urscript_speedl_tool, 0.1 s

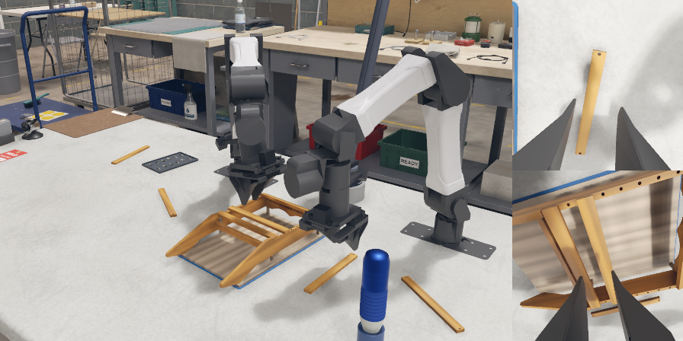R -25 507 1071, 15 98 -12, 73 -2 68, 29. L 172 556 961, 3 100 2, 75 -1 -67, 45. Camera 618, -1 38 92, 100 2 0

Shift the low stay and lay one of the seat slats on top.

speedl(in_tool([-0.024, 0.020, 0.004, -0.02, -0.02, -0.16]), a=5) # right
rq_move(155) # right
speedl(in_tool([0.000, 0.000, 0.000, 0.00, 0.00, 0.00]), a=5) # left
rq_move(118) # left
